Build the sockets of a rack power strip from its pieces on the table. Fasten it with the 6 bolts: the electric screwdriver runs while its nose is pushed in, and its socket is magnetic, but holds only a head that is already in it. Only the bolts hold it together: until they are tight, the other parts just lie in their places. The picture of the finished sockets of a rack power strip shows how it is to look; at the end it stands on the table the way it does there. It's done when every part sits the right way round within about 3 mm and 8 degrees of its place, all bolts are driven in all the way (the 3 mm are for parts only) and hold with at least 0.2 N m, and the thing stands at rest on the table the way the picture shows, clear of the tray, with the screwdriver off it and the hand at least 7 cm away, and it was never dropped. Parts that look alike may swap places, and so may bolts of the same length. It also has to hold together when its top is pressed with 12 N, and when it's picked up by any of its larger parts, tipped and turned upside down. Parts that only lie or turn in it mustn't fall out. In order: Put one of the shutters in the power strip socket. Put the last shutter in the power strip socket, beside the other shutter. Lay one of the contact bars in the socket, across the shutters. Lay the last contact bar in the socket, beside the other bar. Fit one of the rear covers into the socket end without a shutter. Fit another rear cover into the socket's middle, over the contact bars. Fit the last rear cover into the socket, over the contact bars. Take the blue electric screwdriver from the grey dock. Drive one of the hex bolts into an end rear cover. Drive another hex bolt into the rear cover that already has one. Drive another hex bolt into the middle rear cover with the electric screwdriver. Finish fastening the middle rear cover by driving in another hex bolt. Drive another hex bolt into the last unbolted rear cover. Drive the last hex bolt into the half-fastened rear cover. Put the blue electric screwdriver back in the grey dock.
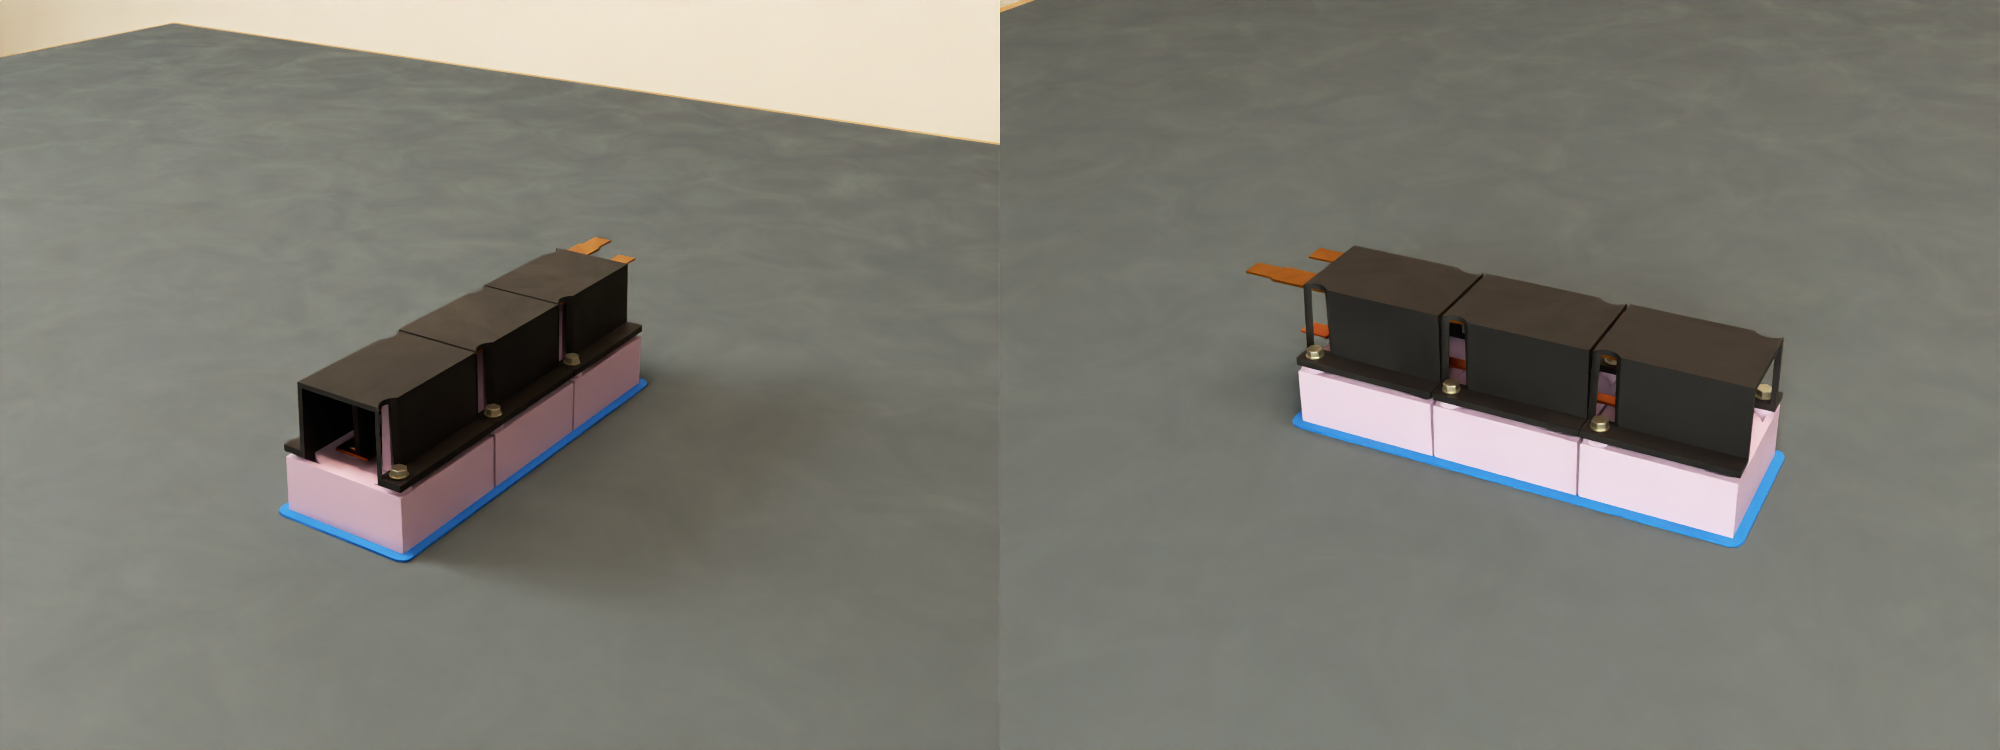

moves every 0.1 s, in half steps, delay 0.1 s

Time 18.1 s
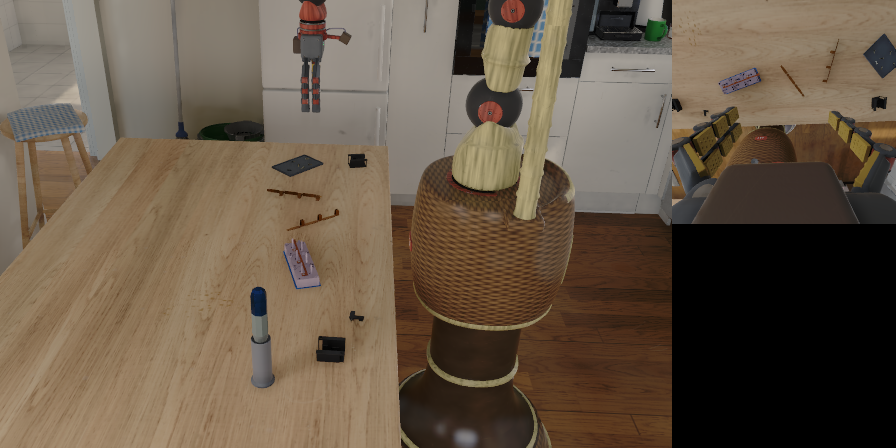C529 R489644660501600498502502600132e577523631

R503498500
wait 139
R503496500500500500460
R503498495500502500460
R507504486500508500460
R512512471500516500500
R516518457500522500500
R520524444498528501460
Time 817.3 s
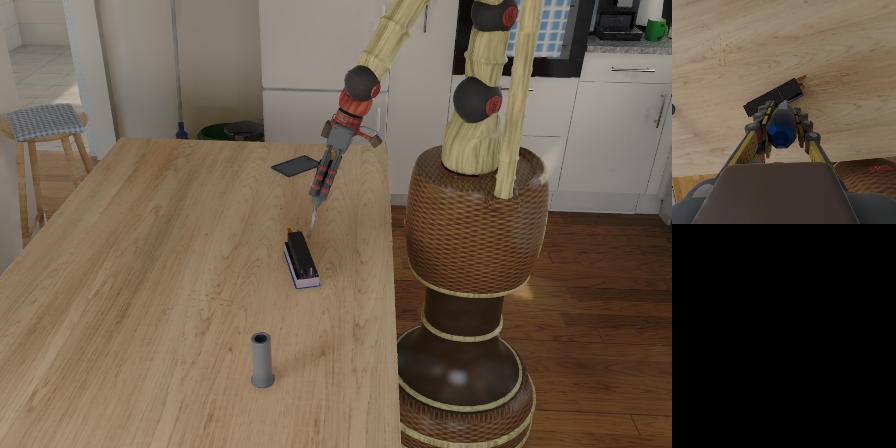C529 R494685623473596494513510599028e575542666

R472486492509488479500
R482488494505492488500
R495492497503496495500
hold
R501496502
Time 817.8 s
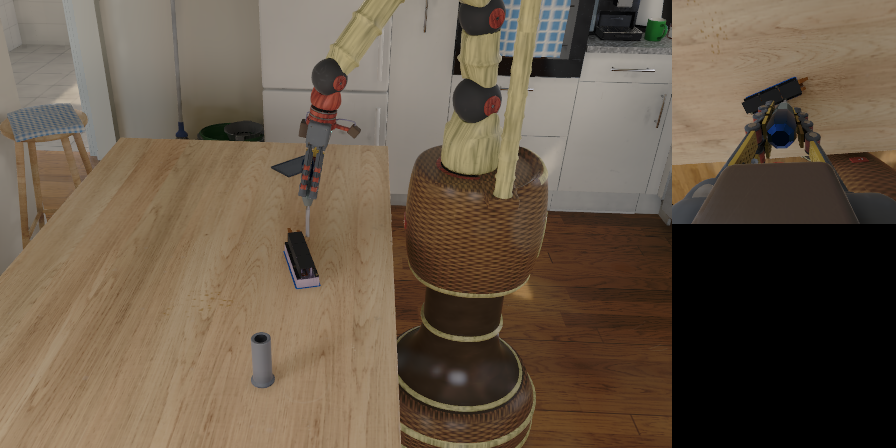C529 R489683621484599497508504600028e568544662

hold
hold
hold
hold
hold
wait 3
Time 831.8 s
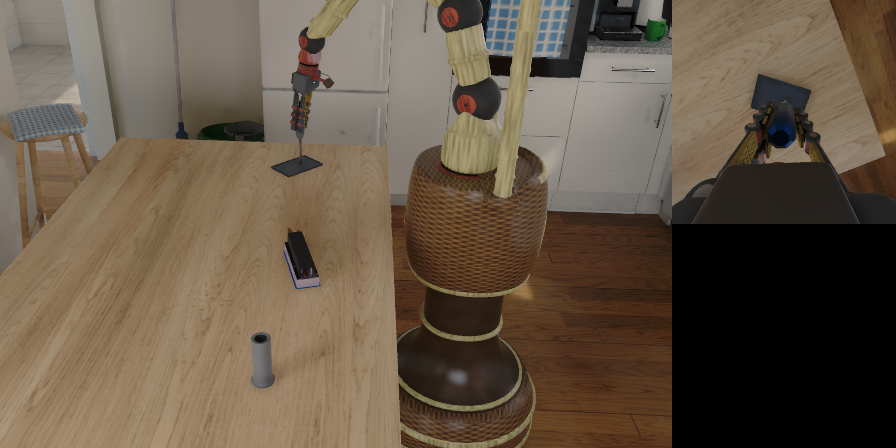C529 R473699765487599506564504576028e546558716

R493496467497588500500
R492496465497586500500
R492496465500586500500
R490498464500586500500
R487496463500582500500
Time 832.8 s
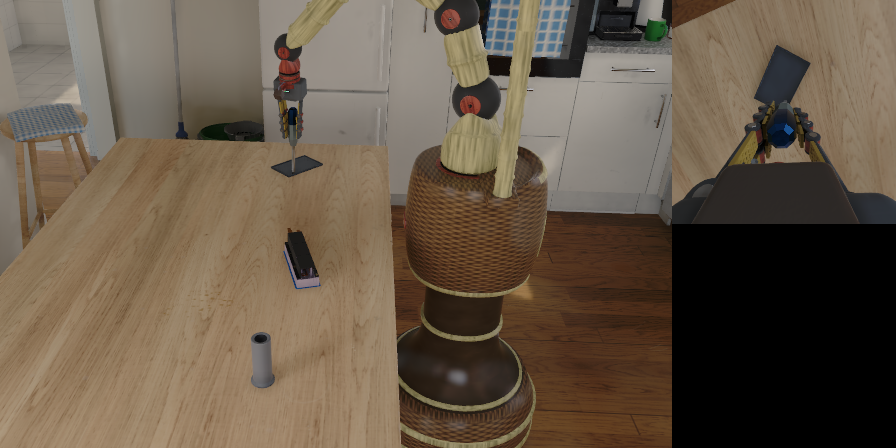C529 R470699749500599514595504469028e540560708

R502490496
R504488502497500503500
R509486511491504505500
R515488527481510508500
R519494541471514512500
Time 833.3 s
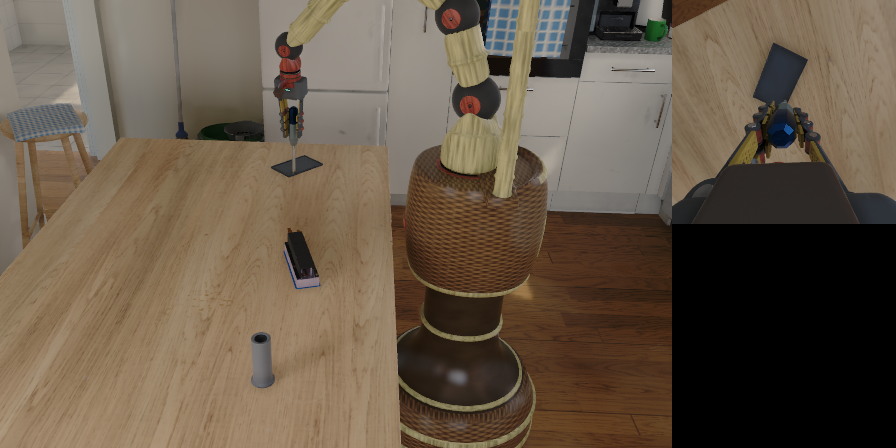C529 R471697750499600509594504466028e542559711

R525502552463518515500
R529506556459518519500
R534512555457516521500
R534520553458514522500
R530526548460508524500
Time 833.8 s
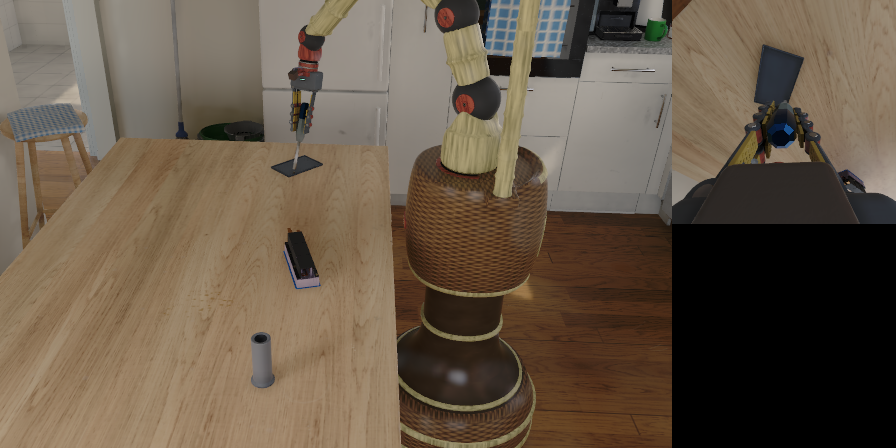C529 R478700763482595475587503451028e547565731

R524528547460504524500
R522532547460502524500
R522536544459500526500
R524540540459500526500
R523544536461502525500
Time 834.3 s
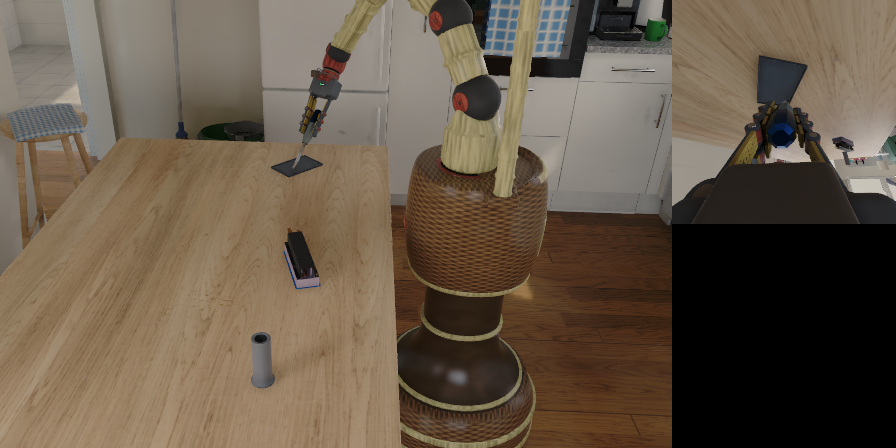C529 R484710776463573443585503448028e550586757

R519546529461502522500
R517546523466500521500
R510536515475500516500
R506520508483502511500
R503506500492502506500
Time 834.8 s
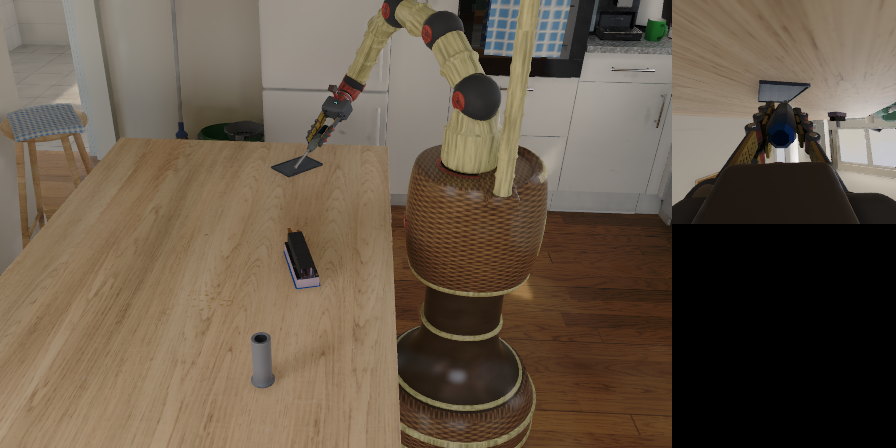C529 R487722783452545425585502447028e552612773

R503498497
hold
hold
hold
hold
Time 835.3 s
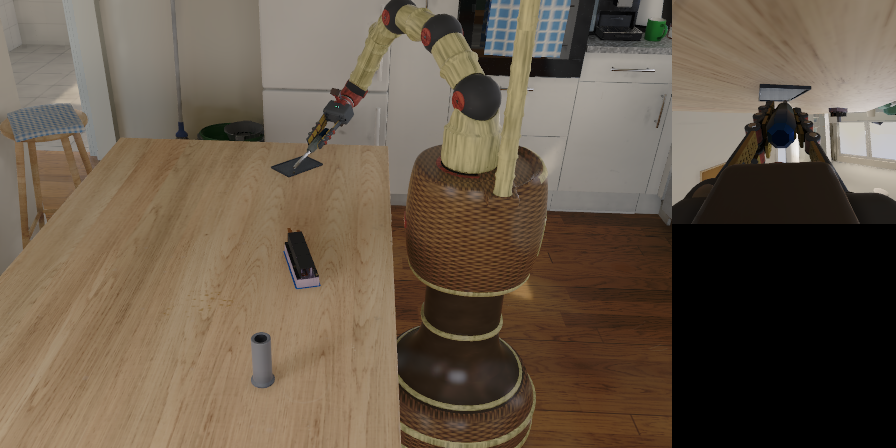C529 R487722783451542424584502446028e552613774

hold
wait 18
R503496495
R504500489
R506502485
R506504482
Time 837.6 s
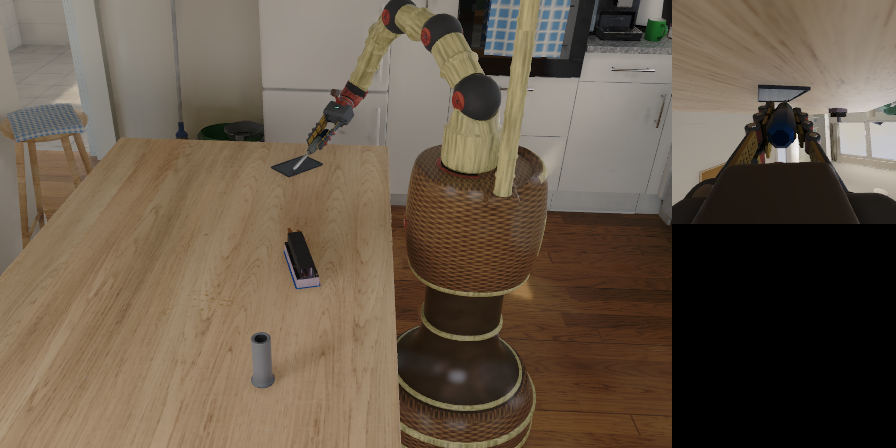C529 R487723781451542424584502446028e552612773

R504502483
R500500484
R496498485
R491498484
R491498484502500499500
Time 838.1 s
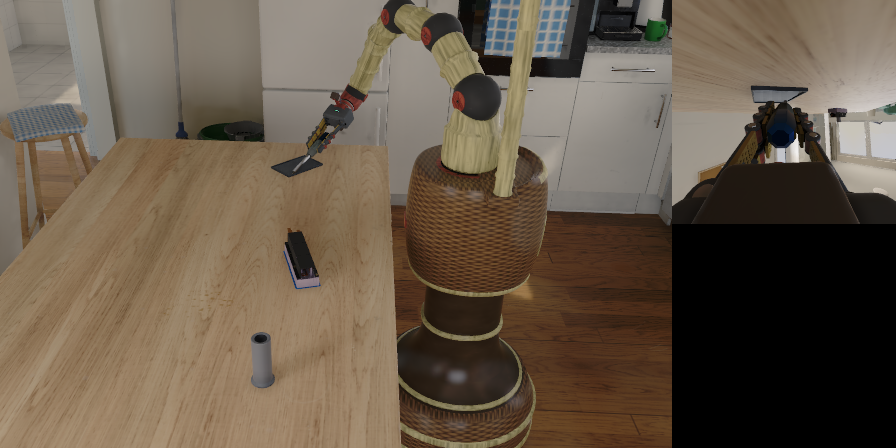C529 R487724777450542424584502446028e551612772

R494498484
R497498487
R497498490
R496498493
hold
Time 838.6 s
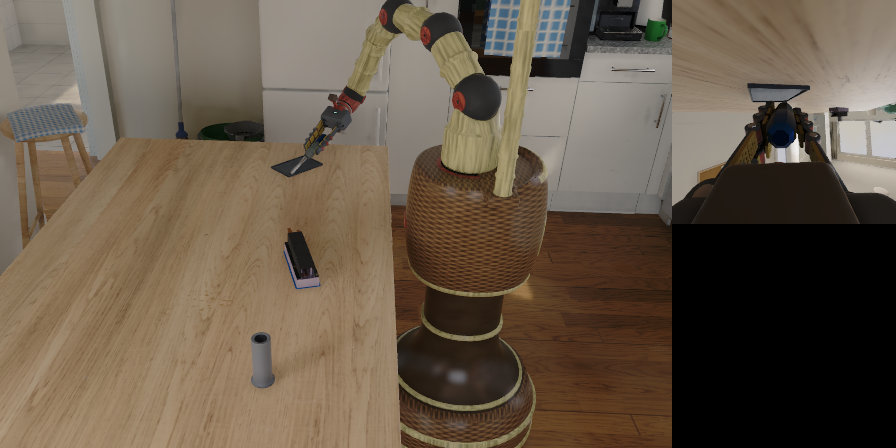C529 R485724775450541424584502446028e549612771

R502496496
hold
hold
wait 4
R502496496
R500496494
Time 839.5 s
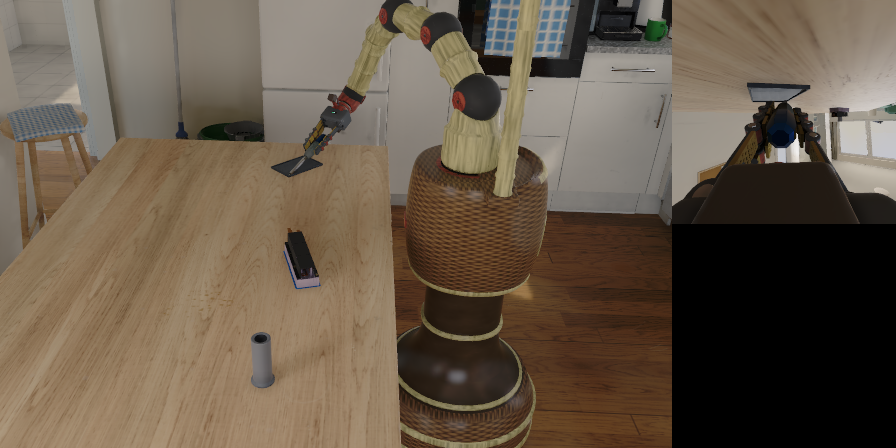C529 R485724774450541424584502446028e549611771

hold
R499496493
R498496491
R497494490
hold
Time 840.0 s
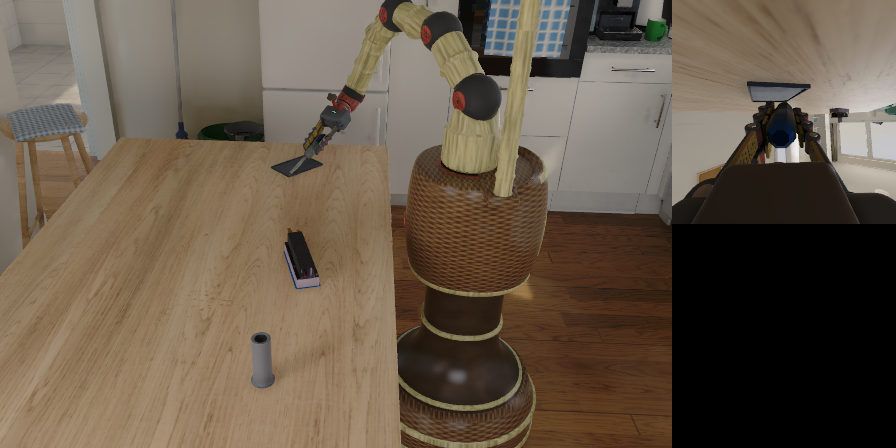C529 R485724774451543424584502446028e549610770

R498496491
R498496491
hold
hold
R498496494
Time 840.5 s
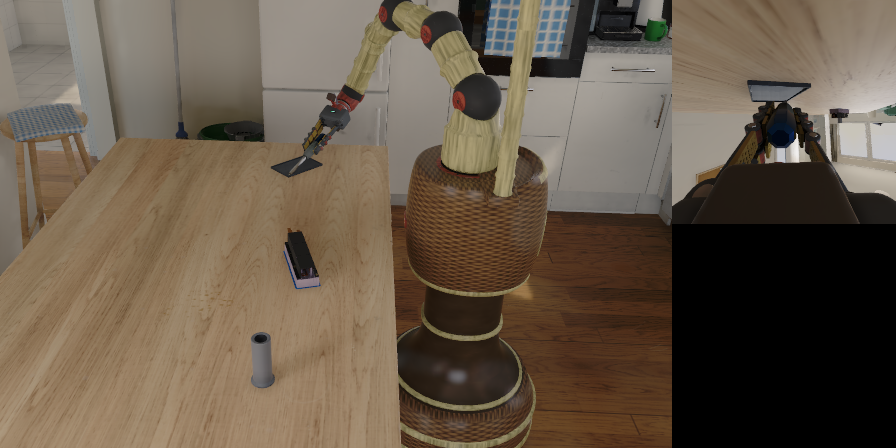C529 R484724774450543425584502446028e549610770

R499496496
R500496497
R503494500
R504492507
R505492512
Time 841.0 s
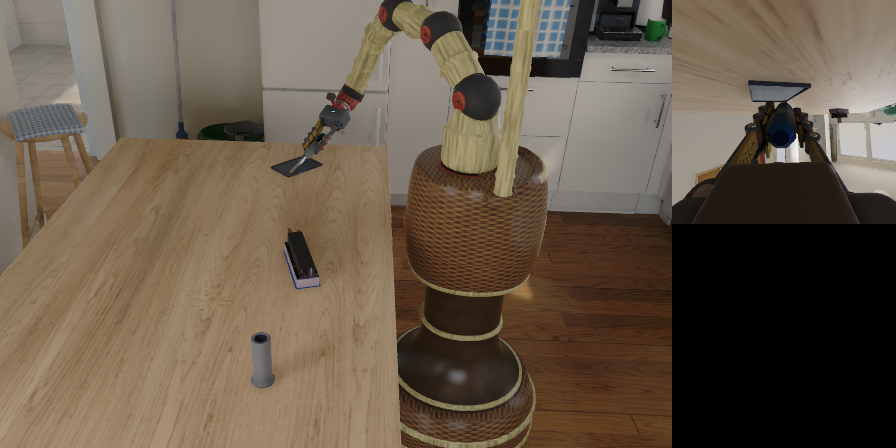C529 R484724774451543424584502446028e549610770

R510492521
R511492525
R510492528
R509494526
R508494519
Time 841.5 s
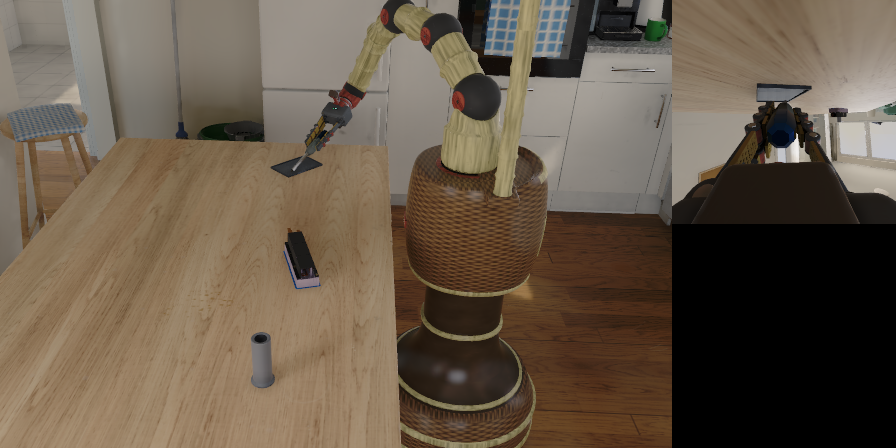C529 R486723781451543424584502446028e551613773

R506496510
hold
hold
hold
hold
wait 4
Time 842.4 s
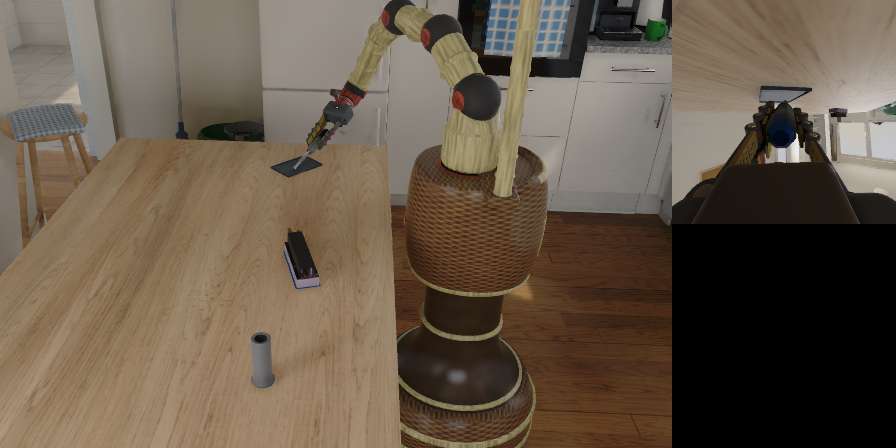C529 R487723783451543424584502446028e552613774

hold
hold
hold
hold
hold
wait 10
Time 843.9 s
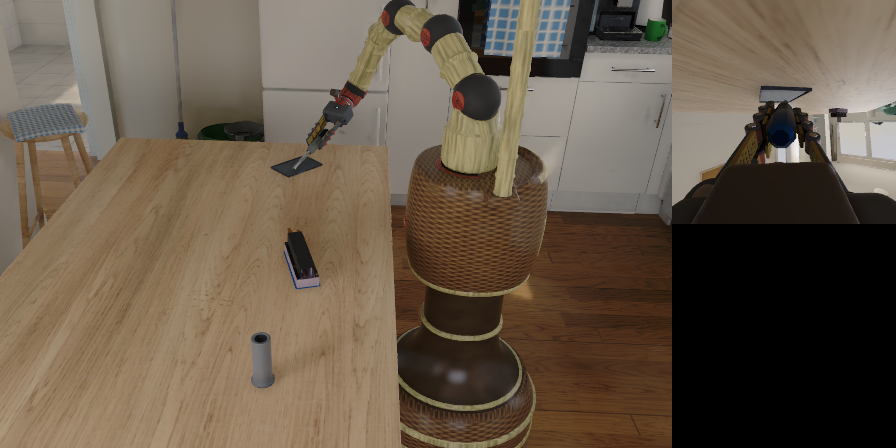C529 R487723783451543424584502446028e552613774

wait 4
R502492499502500499500
R500486497506500498500
R499474493510500494500
R497460490518500490500
R493448482524498485500
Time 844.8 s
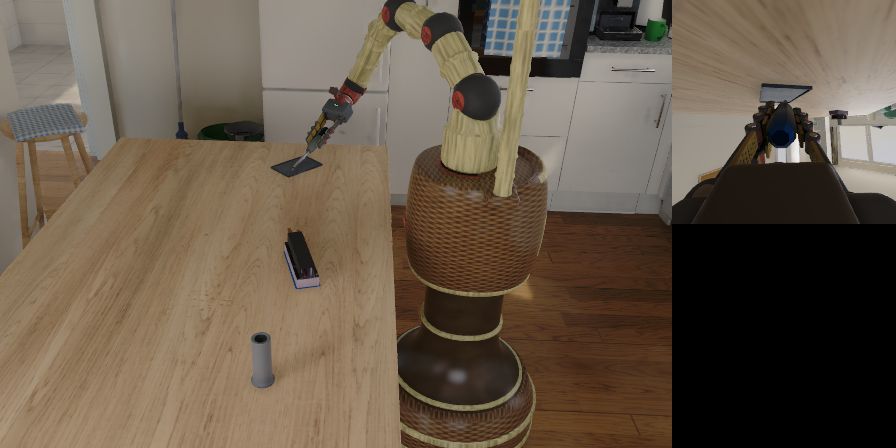C529 R486720782452548427584502446028e551605770

R493440467528498484500
R491438450528498484500
R497438432524498485500
R498440418518496487500
R496442409515496490500
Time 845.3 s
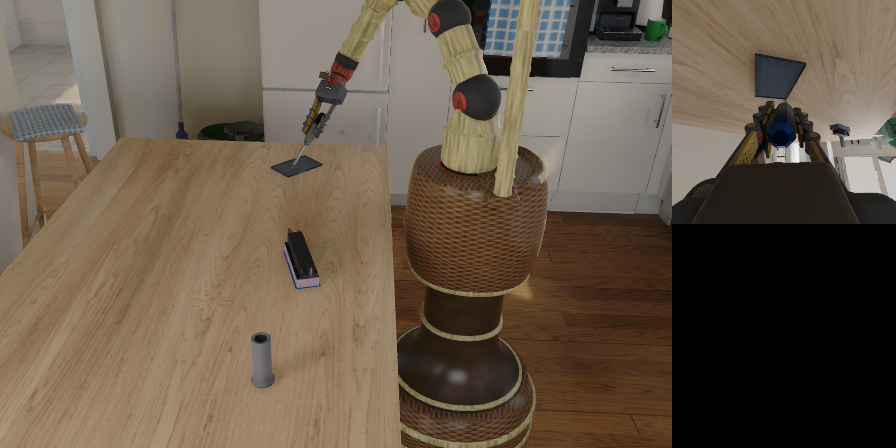C529 R485706770461571441585503447028e551577749

R494446403515496490500
R494450400515498490500
R493454399515498490500
R493458399515496490500
R493460399514496488500
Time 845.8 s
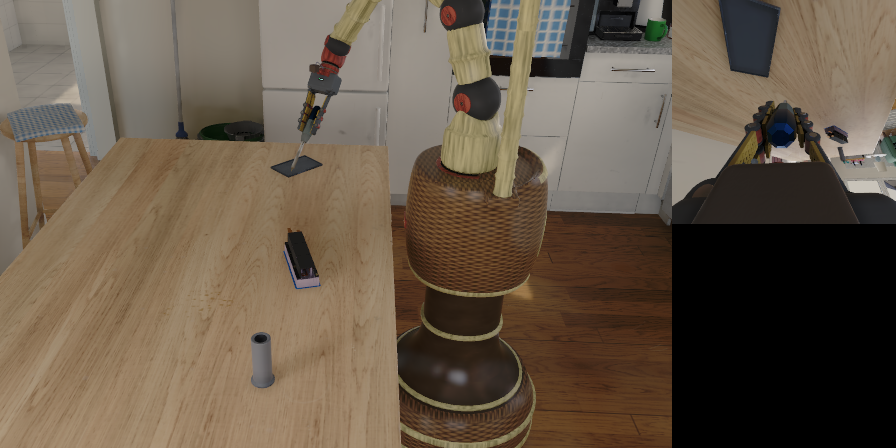C529 R483694744470582452586503450028e554559724

R492462397515498490500
R490464396514498491500
R493466396514496491500
R496470399515496490500
R493474399516498491500
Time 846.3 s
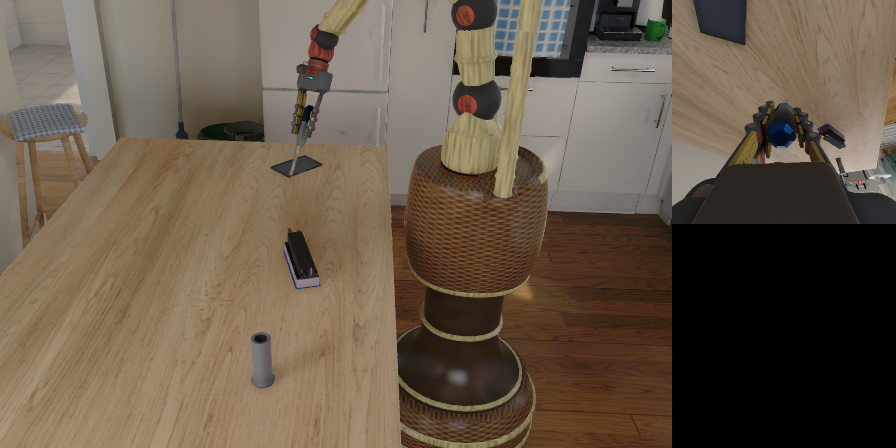C529 R480685714480592466588501453028e559548703

R493478399515498493500
R497478398514498491500
R500480398515498490500
R499478396515498490500
R497478395514498491500
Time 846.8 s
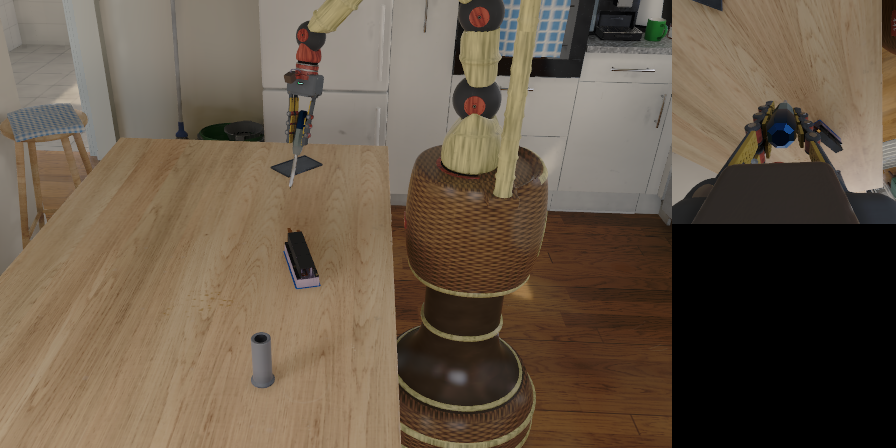C529 R479681690488597480589501454028e563544688

R497484395514498491500
R497492395514498491500
R495496395514498491500
R496498393514498491500
R495496395514498491500
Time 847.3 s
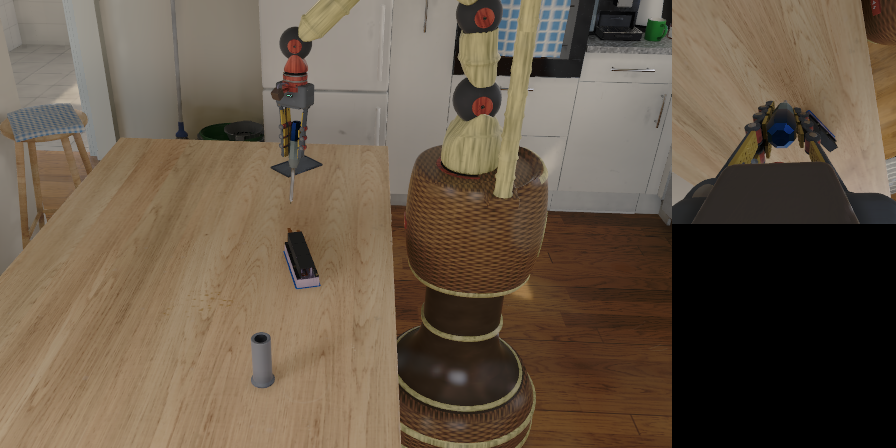C529 R477679661497600495590501456028e558545675

R493498396515498493500
R493500396515498493500
R494504403514498491500
R494508416512498492500
R496508433509498495500
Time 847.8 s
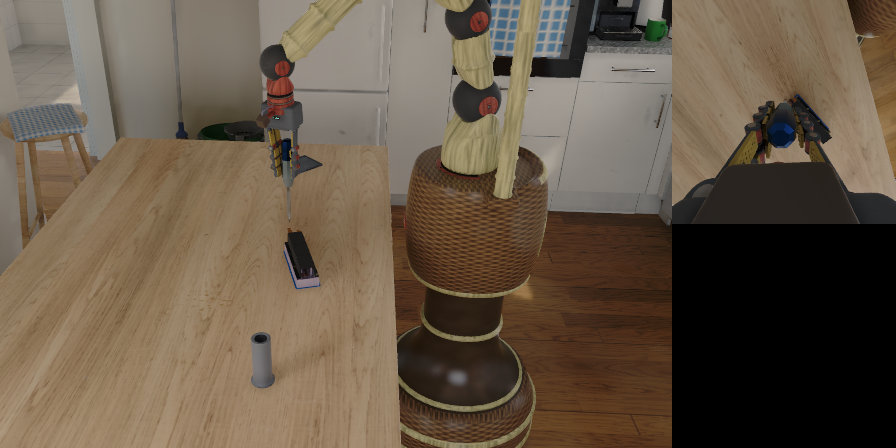C529 R475680634505599510591500458028e548552659

R497506453505498496500
R500500472502500499500
R501498489500500500500
hold
hold
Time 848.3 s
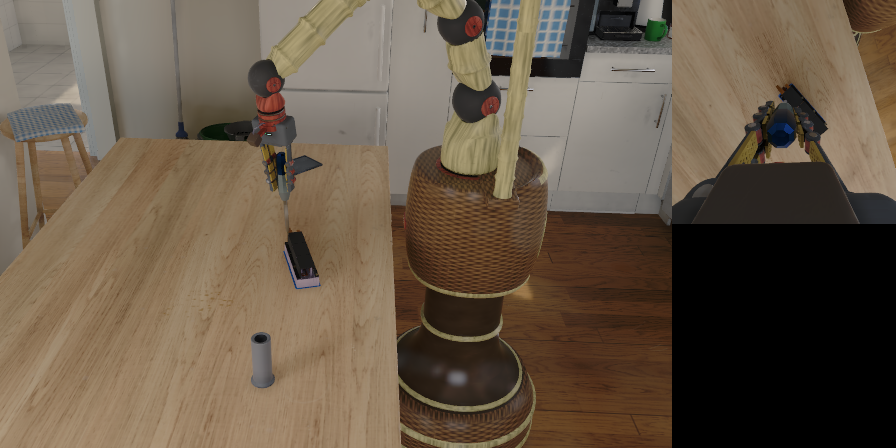C529 R474682624507599515591500459028e545555654

hold
hold
hold
hold
hold
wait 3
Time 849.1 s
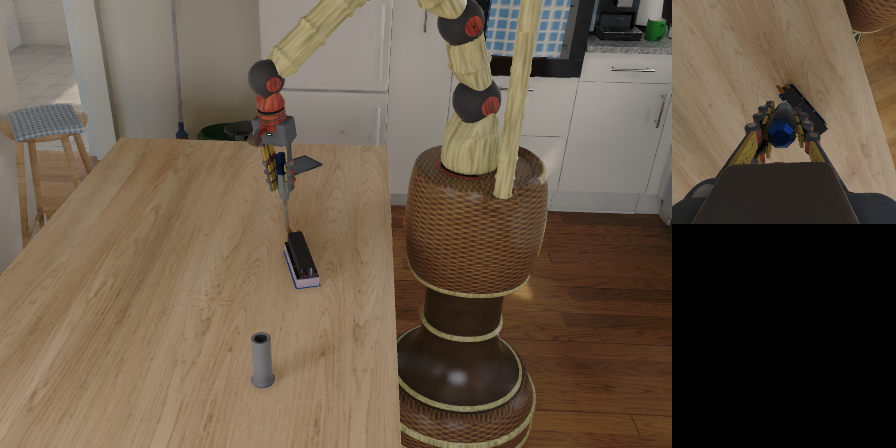C529 R474682624507599515591499459028e545555654

hold
hold
hold
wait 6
R502496506
R501496510
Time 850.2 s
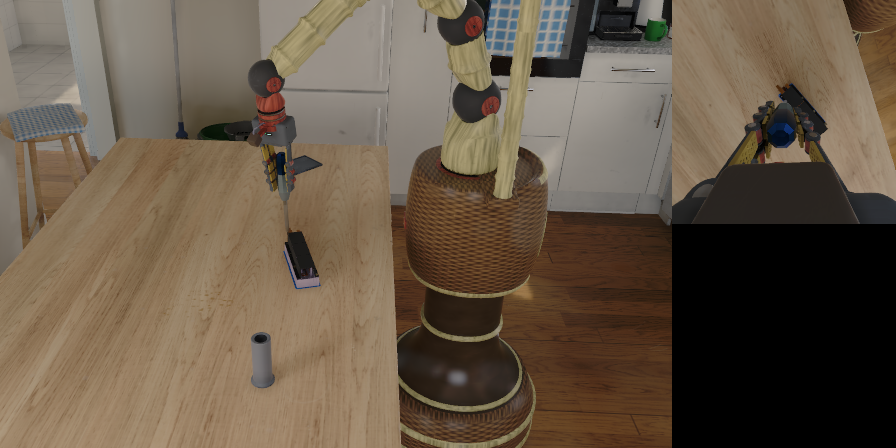C529 R474682624507599515591499459028e545555654

R499500514
R496506517
R496512514
R497518505
R500520503
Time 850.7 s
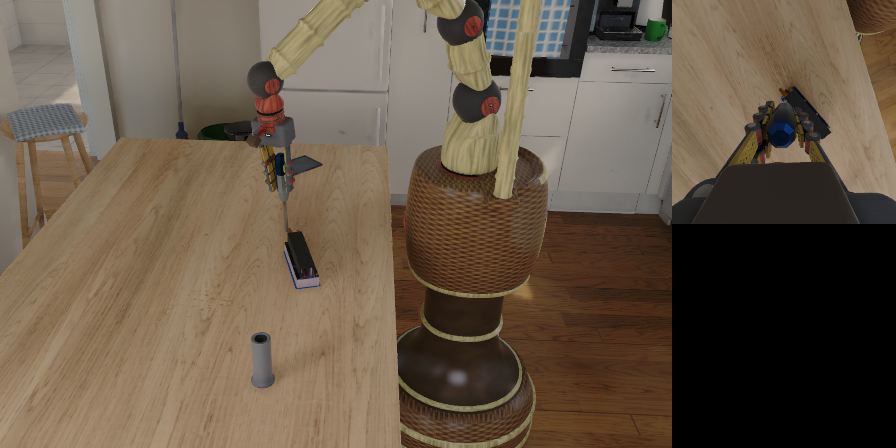C529 R473685627507599514591499459028e543556655

R504518502
R505512503
R504506502
hold
hold
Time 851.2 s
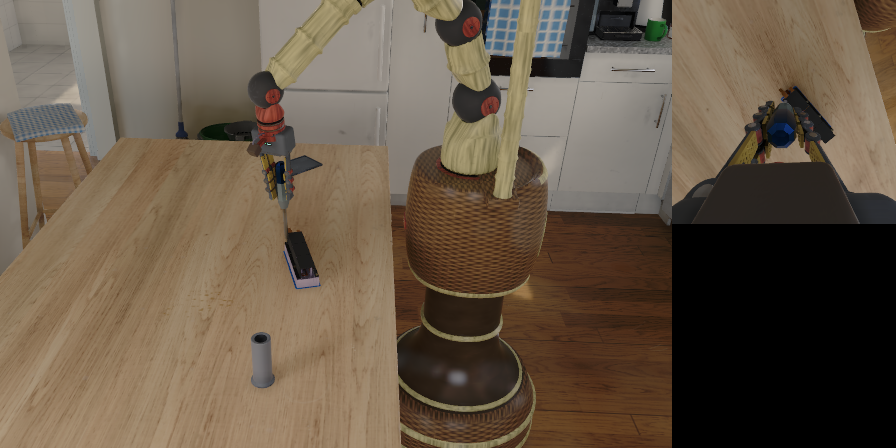C529 R473690627507599515591500459028e541558654

R503496503
hold
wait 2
R503496500
R504500502
R503502503
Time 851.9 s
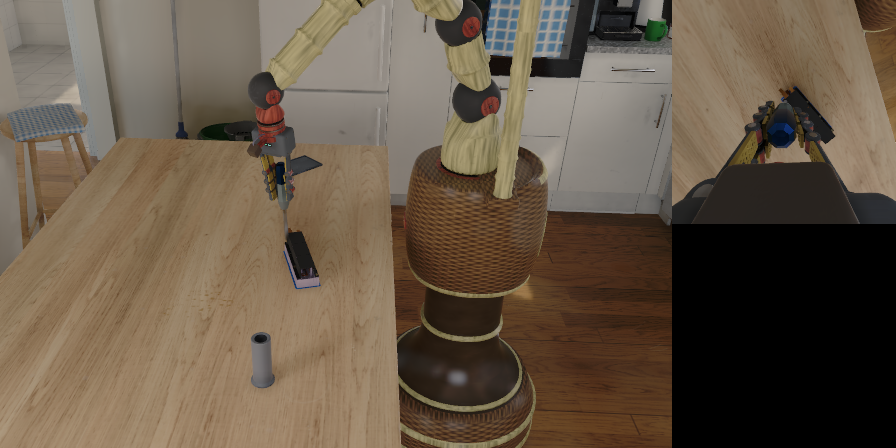C529 R473690627507599515591500459028e541558654

R503502503
R503496503
hold
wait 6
R501496504
R500498506
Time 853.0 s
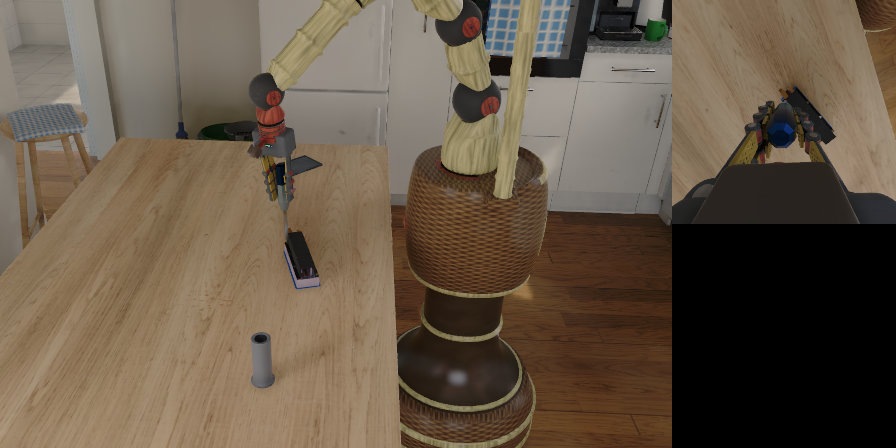C529 R473691627507599515591500459028e541558654

R501498504
R506496500
R505492496502500499500
R502494496
R499496498
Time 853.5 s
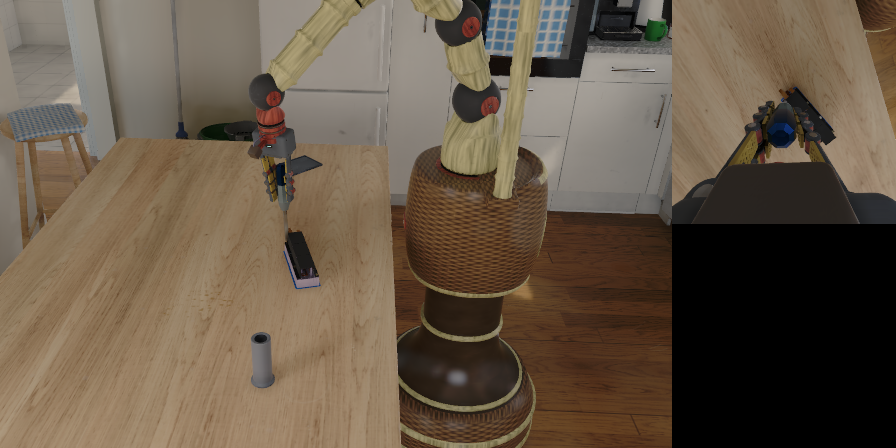C529 R473691627507599515591500459028e541558653

R498496501
R500494506
R502494506
R507494505
R508496501
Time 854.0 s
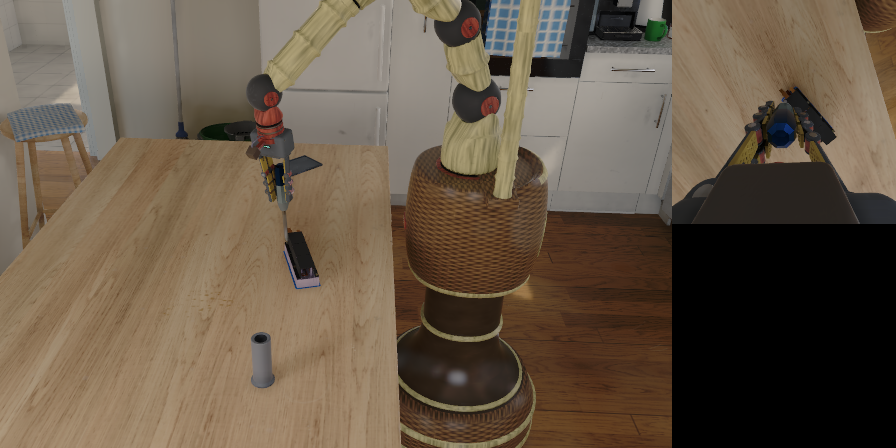C529 R473691628508599515591499458028e541558654

R507496499
R503496497
R500496497
R496496498
R497494503
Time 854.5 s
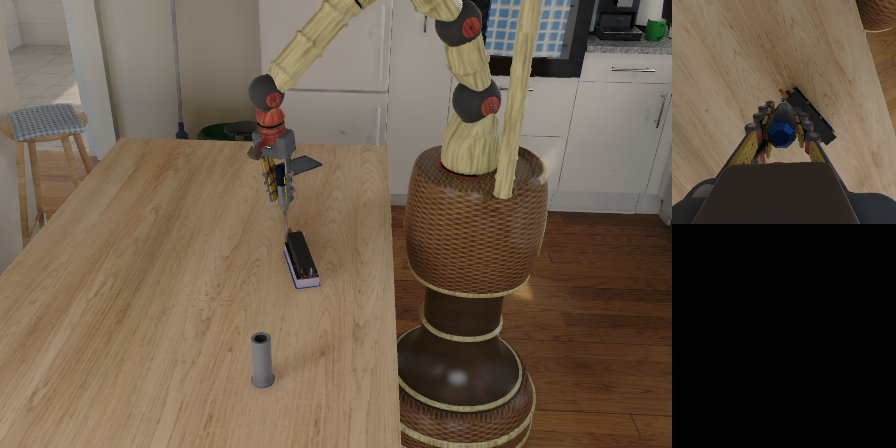C529 R473692627507599516591500459028e540559653

R500494506
R505494506
R508494506498500501500
R504494502
R500494497
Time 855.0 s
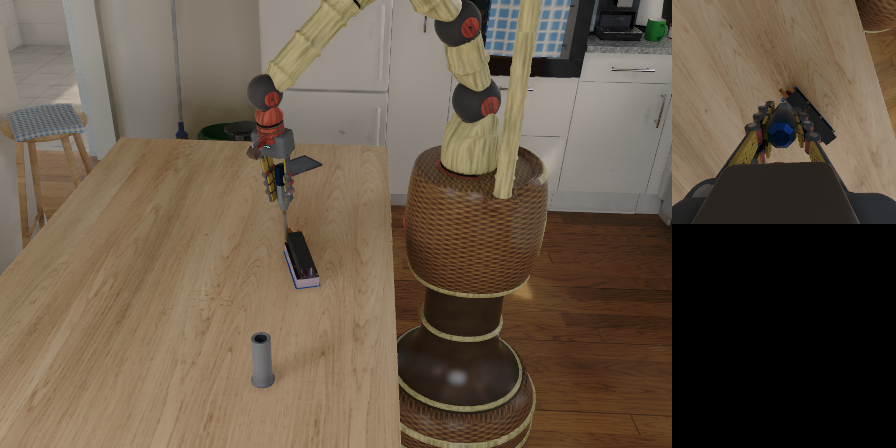C529 R473691628507599515591499459028e541558654

hold
hold
hold
hold
hold
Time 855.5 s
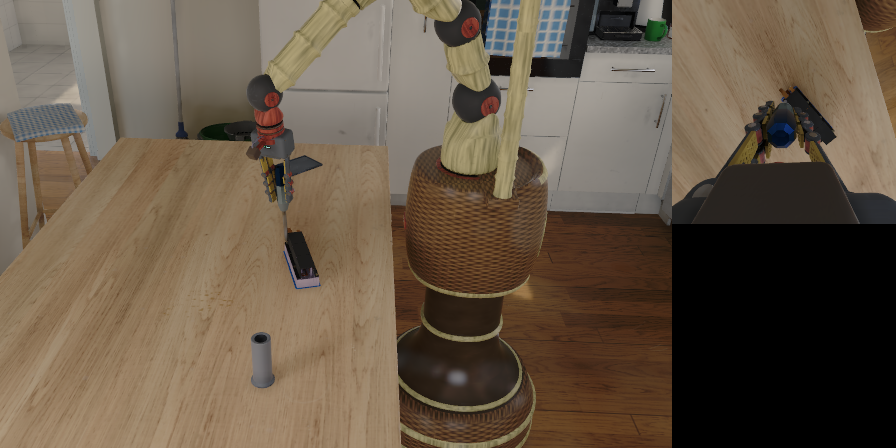C529 R473691627508599515591499459028e540558653

hold
R501496502
R501498502
R501500502
R503500500
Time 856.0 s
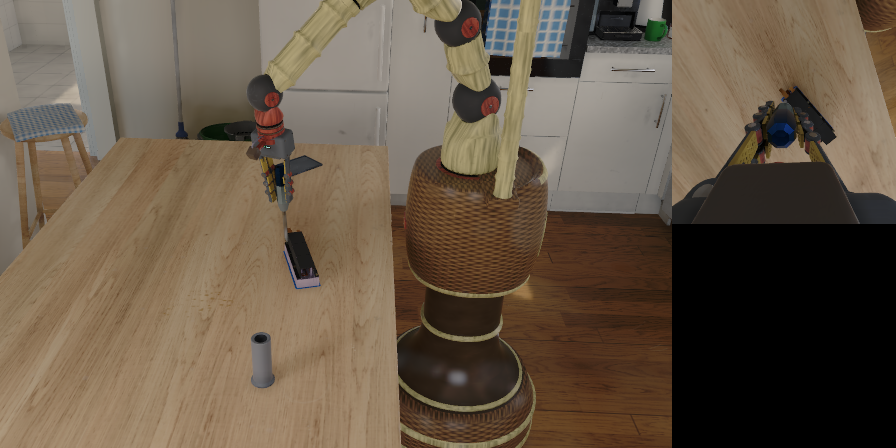C529 R473692627508599515591499459028e540559653

R503500500
R503500500
R501494502
hold
hold
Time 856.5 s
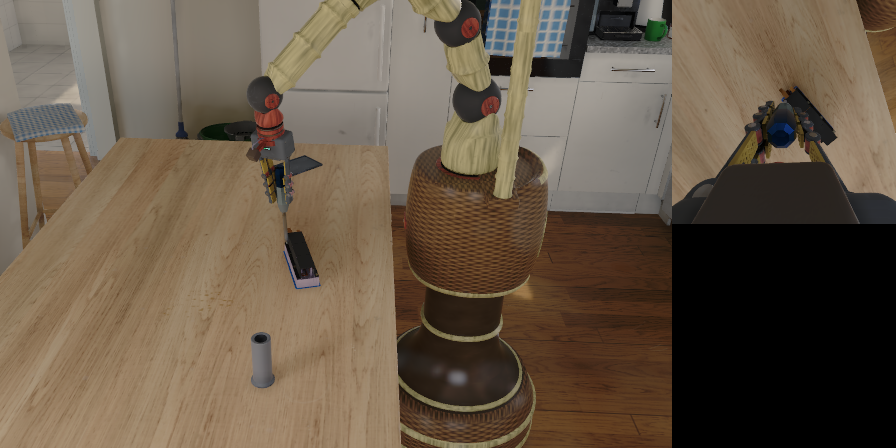C529 R473692627508599515591499459028e540559653

hold
hold
hold
hold
R504496502
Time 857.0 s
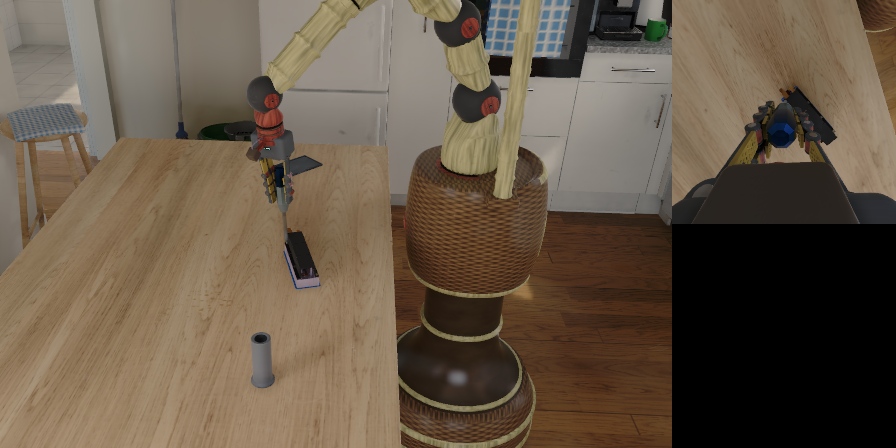C529 R473692627508599515591499459028e540559653

R504496505
R505498506
R505498506
R505498503
R503498500
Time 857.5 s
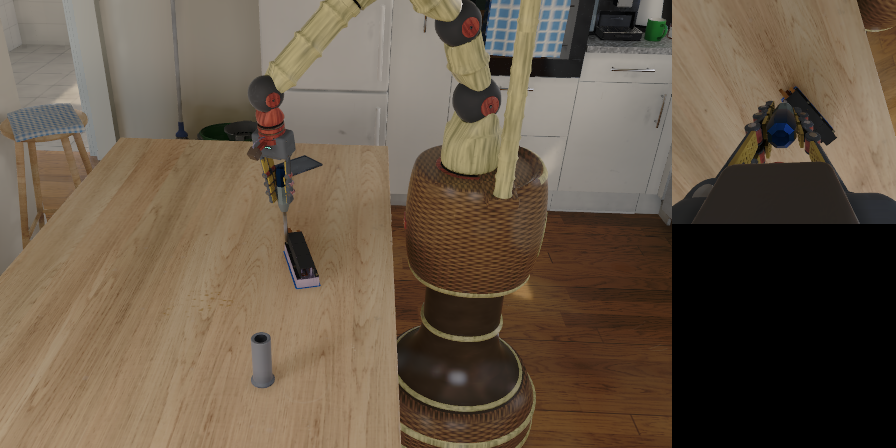C529 R473692628507599514591500459028e541558654

R502498499
R500498500
R500498503
R500498506
R502498506
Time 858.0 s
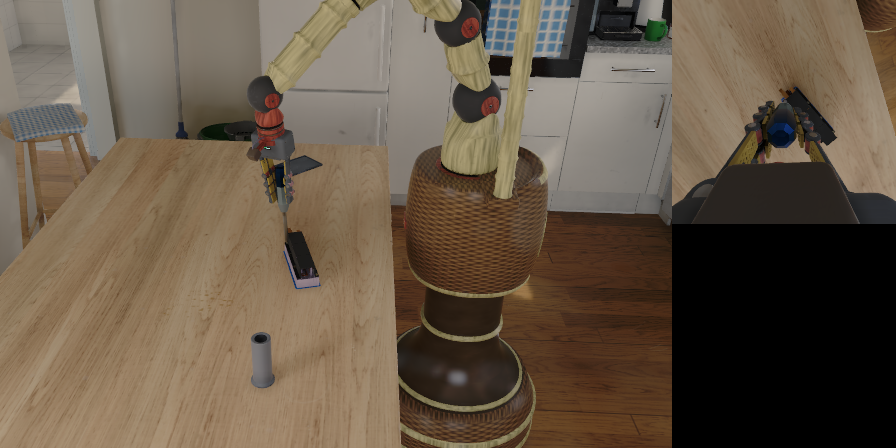C529 R473692627508599515591499459028e540559653

R505498506
R508498504
hold
R506498498
R502498499
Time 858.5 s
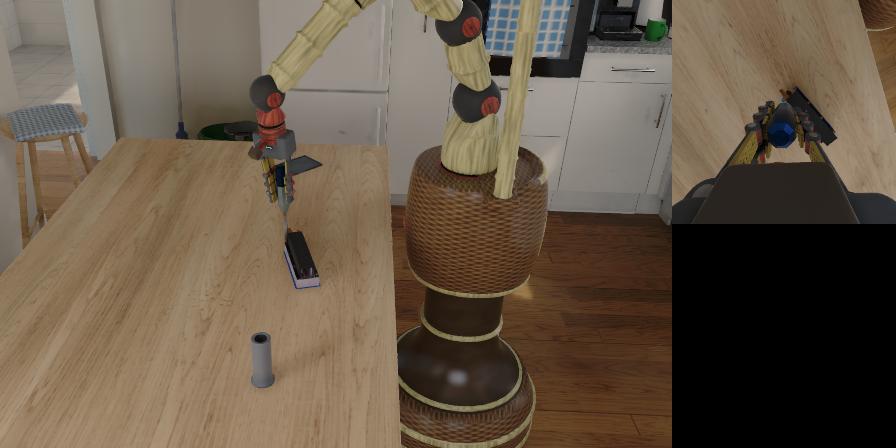C529 R474692628506599514591500459028e541558654

R498498501
hold
hold
hold
hold
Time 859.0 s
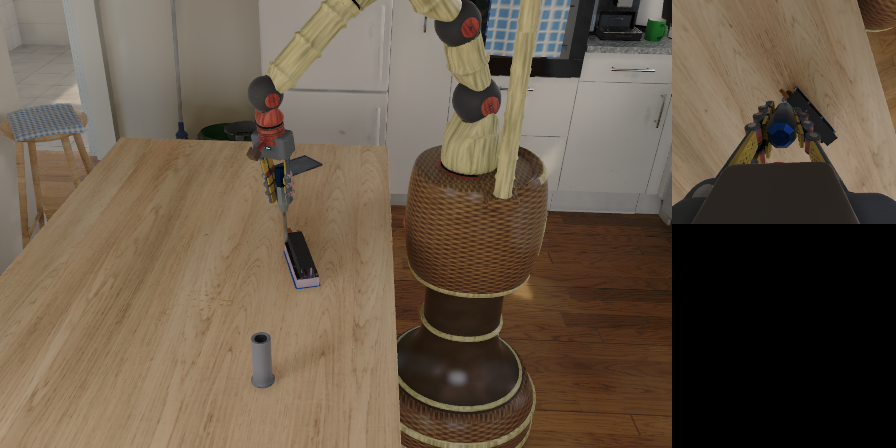C529 R473692628507599515591500459028e540559653

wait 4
R504500502
R504502502
hold
R503502503
R503504503
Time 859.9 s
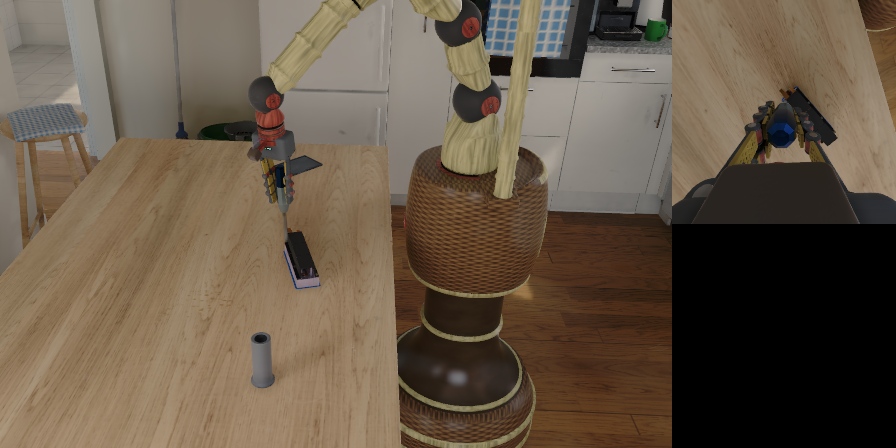C529 R473693628507599515591500459028e540559653

hold
hold
hold
R504504502
hold
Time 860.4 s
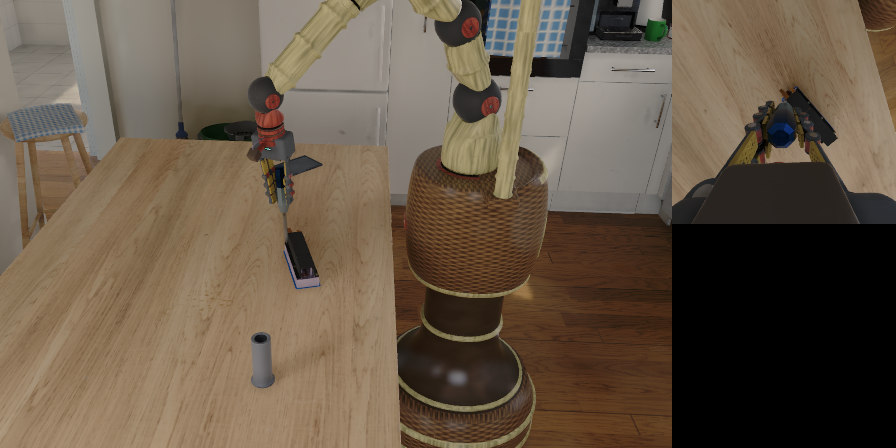C529 R473693628507599515591500459028e540559653

hold
R503504503
hold
hold
hold
